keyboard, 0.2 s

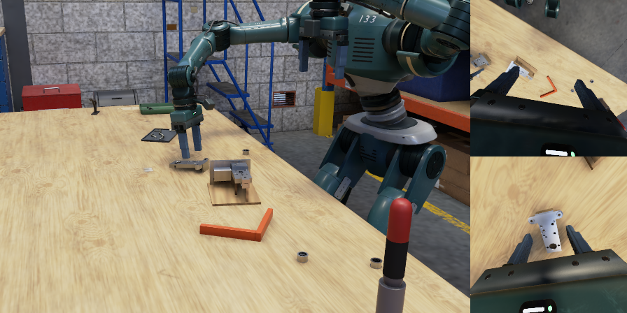R -117 451 1442, 13 99 -5, -37 0 -93, 68. L 200 187 1230, 0 100 0, 56 0 -83, 110. Base. Camera 1267, 0 31 95, 100 -1 0

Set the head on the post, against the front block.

R> d1 f2
